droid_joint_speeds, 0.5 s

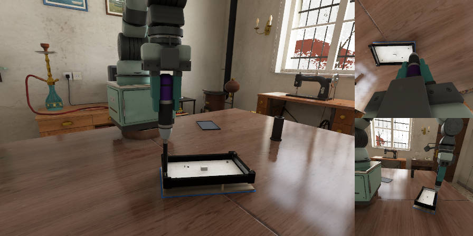R joints 9 31 -4 109 3 41 1, 445 -126 227, -1 0 -100, -28 -96 0, 32. Camera 793 -322 307, -81 53 -27, 54 84 2

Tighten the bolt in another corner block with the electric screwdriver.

[0.00, 0.00, 0.00, -0.05, 0.00, 0.03, 0.00, 0.76]
